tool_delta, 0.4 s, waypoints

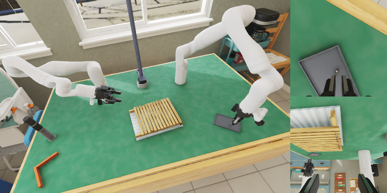R -234 605 595, 85 50 17, -20 0 98, 62. L 468 725 435, -2 100 5, -77 2 -64, 10. Camera 795, -7 72 69, 100 10 0

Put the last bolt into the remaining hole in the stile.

L499497502500497529504
